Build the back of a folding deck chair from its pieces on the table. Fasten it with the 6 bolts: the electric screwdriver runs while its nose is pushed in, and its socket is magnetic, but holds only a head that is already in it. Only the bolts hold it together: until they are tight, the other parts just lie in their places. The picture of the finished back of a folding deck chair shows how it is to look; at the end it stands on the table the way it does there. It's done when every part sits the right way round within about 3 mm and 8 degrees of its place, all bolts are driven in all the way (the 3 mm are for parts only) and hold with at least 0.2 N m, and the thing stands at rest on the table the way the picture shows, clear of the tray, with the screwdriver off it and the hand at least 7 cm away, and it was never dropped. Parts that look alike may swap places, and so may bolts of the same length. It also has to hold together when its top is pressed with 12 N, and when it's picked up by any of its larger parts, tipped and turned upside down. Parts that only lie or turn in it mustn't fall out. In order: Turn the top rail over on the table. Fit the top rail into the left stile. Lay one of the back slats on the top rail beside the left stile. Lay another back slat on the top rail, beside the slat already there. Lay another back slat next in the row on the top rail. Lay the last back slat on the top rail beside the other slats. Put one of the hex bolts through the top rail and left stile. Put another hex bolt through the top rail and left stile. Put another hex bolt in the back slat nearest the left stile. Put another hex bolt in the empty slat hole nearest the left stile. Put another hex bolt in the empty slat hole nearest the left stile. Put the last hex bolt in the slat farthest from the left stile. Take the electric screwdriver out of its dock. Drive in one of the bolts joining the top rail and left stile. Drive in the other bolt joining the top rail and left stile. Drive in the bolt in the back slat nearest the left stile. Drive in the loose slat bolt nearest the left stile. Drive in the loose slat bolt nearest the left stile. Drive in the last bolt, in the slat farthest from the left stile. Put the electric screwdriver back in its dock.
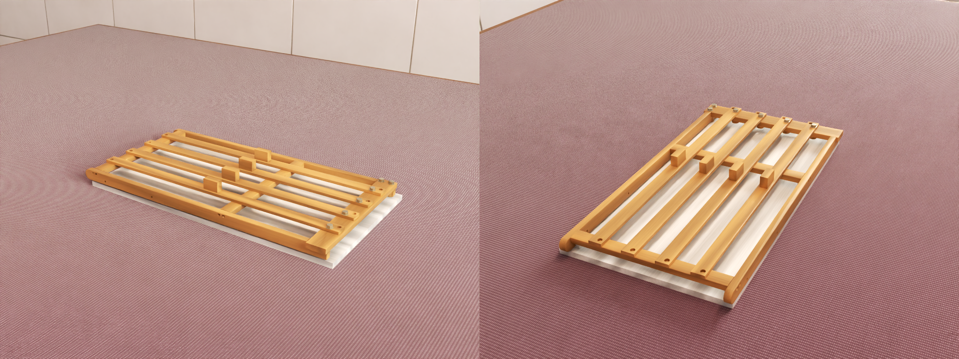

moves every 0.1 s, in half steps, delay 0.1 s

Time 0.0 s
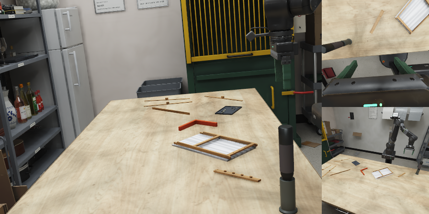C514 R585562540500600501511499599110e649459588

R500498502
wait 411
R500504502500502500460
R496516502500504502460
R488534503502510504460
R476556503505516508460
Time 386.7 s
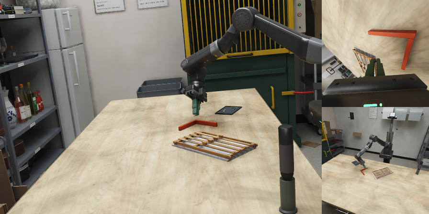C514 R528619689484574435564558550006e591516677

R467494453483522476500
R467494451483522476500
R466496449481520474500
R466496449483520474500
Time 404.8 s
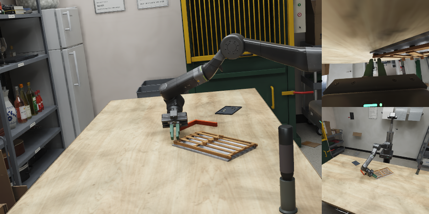C514 R501629642492550414600499490011e573541659

R512452515504500502500
R526440533512500503500
R540456558521498504500
R552482577526496503500
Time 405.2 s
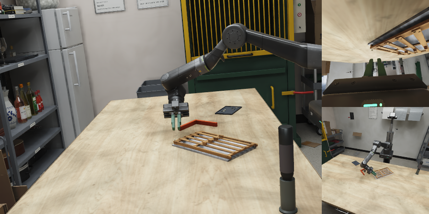C514 R506618649491557419600502491011e577527661

R559500584528496503500
R565502586530496503500
R565502586530496503500
R566502588530496503500
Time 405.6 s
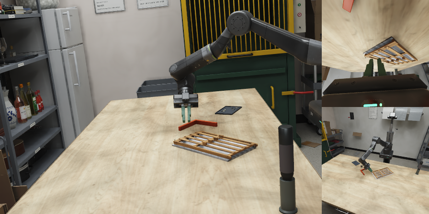C514 R519619668491574433600506494011e584516666

R562502590532496503500
R560502588532494503500
R562502588532494503500
R564504590532496503500
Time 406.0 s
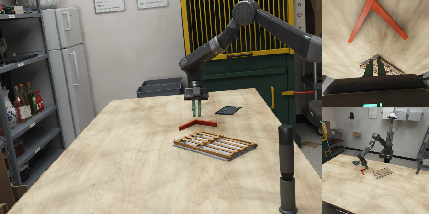C514 R533620688491587451600510499011e592507670

R564502592530496501500
R564502590530494501500
R562504588532494501500
R561504586532494501500
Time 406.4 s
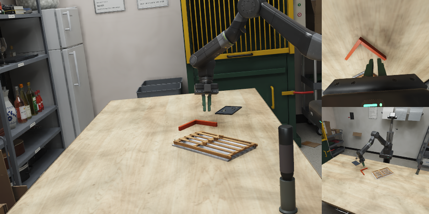C514 R547620709491596472599510505011e599501674

R564502588532494501500
R564500588532494501500
R564500588532496499500
R564500588532496499500
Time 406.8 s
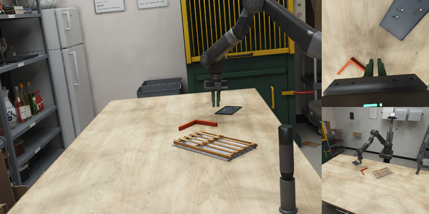C514 R561621728492600495599508511011e605497678

R562498588532494499500
R564498590532494499500
R564500590532494499500
R562504590530496499500
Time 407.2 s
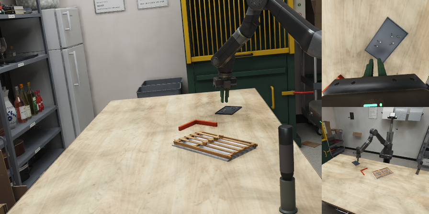C514 R575621748493598517598504517011e612496684

R553518581528496499500
R545534566524496497500
R528534537516498498500
R509526513
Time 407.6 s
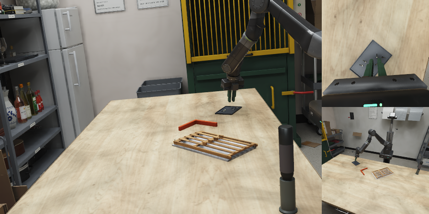C514 R584627762493594533598500520011e614500691

R502516502
R502510500
hold
R502500498
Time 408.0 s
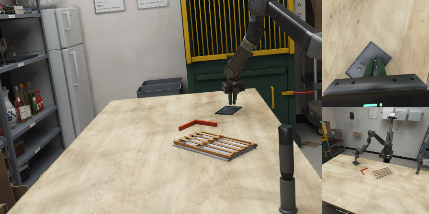C514 R584630763493594534598500520011e613502692

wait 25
R502500498
R500508500500506500500
R498516502500510500500
R498522502500512500500
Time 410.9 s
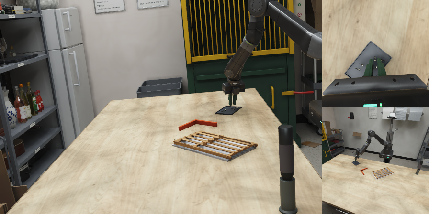C514 R584631763494594534599500517011e612504693

R500522502500510500500
R502516500500506500500
R502508498
R502504498
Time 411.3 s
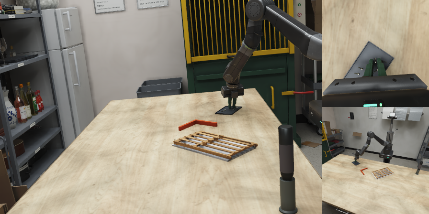C514 R584636764497594534599499511011e611507694

R502502498
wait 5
R502502498500500500497
hold
hold
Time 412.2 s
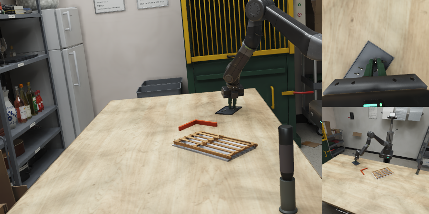C514 R584636764497594534599500511011e611507694

R502502498500500500497
hold
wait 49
R502500498
R502488498
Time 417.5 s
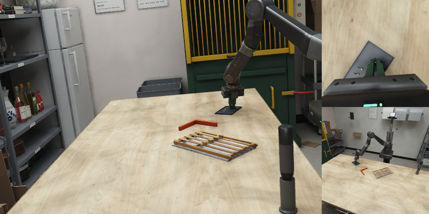C514 R584636764497594534599500511006e611507694

R500470496
R493446487502494498500
R485432475506486495500
R476446460507476491500
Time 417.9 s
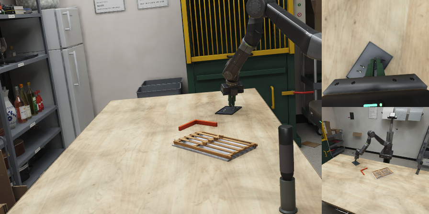C514 R582628762497594535599498514006e612500689

R468468447509470487500
R466488441510468485500
R466496441510468483500
R468498441508468483500
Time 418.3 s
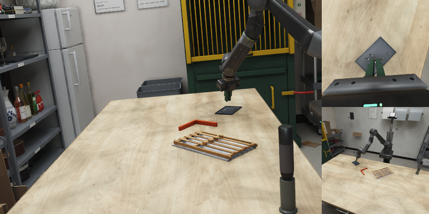C514 R575622751498591541593486535006e608496680

R468498443508468485500
R468496443508470483500
R466496441508470483500
R466496443508468483500
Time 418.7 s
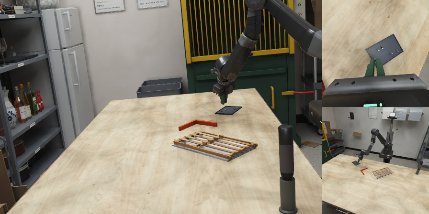C514 R569621740499589546581474553006e605495674

R470498445508470481500
R470498445510470481500
R470498443510470481500
R468496443508470481500
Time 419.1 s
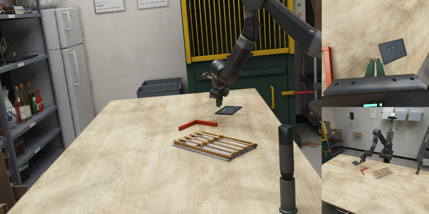C514 R560621726500585553559457569006e598495664

R466496441508470479500
R466496441508472479500
R466498441508472479500
R466498441508472477500
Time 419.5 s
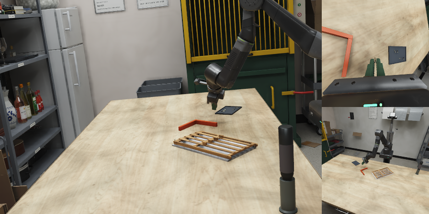C514 R552620714501581558534445576006e593496654

R466498441508472477500
R466496441508472477500
R468496443508474477500
R468498443508474477500
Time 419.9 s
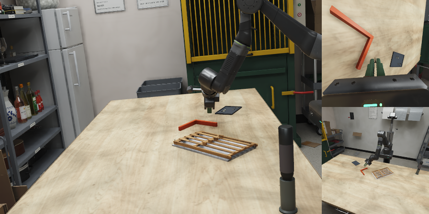C514 R546620702503578563510438577006e589498646

R470498443507474475500
R470496443507474475500
R468496445505474475500
R468498445507474475500
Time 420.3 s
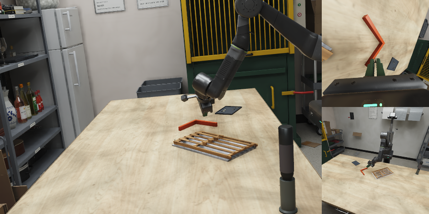C514 R537620688504573568479434572006e584502633

R468498443507476473500
R468498441507476473500
R468500441507476473500
R468498443507476473500
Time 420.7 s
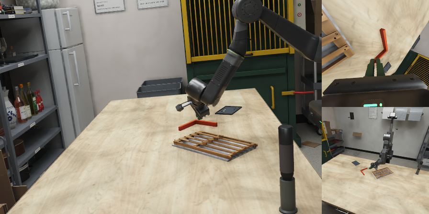C514 R530620675505569573453438562006e580507623

R466496443505478473500
R468496443505478473500
R468496445507478471500
R468496445507478471500
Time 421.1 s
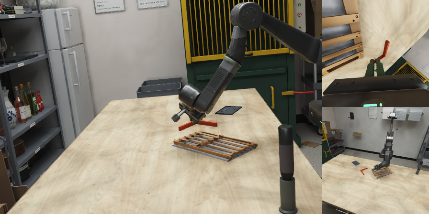C514 R522619663506564577430448549006e577513613

R466496445507478471500
R466496445507478471500
R468498443505480471500
R468496443505480469500
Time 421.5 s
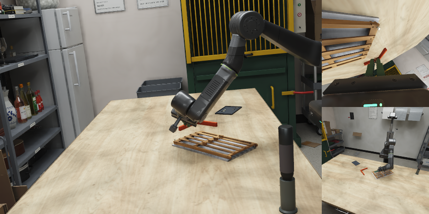C514 R514619650507558581413464534006e575522604

R468496445507480469500
R468498445507482469500
R468502445505482469500
R473516451505482471500
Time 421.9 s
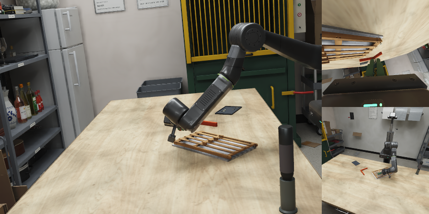C514 R508618639509554584404483521006e573530598

R479532458505486475500
R487532475503492486500
R495524492
R500514500
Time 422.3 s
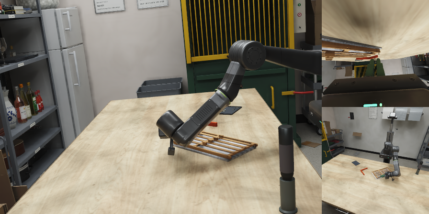C514 R502624629509550586401500511006e571545592

R502510502
hold
hold
hold
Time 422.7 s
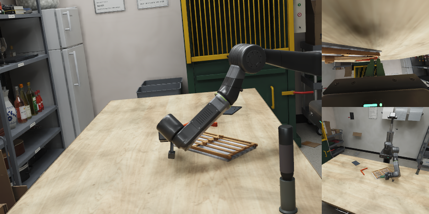C514 R502626629509550586401500511006e571546592

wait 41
R500498504
R501500514
R503500524500500502500
R504500536500498504500
